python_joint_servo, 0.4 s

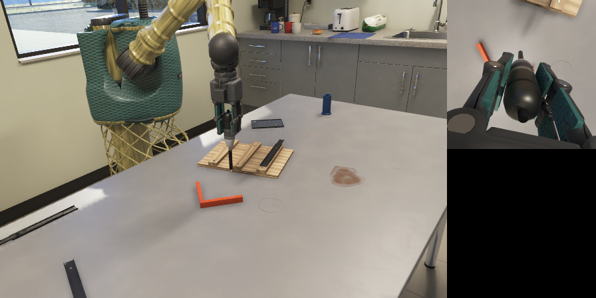R joints 131 7 -61 90 45 -64 28, 609 -739 980, 1 0 -100, 97 -24 1, 33. Torso joints 529. Base. Camera 831 -1717 1374, -22 88 -42, 98 21 -6
arm.servo_j([2.281, 0.124, -1.071, 1.575, 0.782, -1.118, 0.494])
arm.gripper.move(0.033)
torso.move(0.529)
base.move(0.000, 0.000, 0.000)

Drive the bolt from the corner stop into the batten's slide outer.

arm.servo_j([2.346, 0.088, -0.941, 1.596, 0.686, -1.072, 0.127])
arm.gripper.move(0.023)
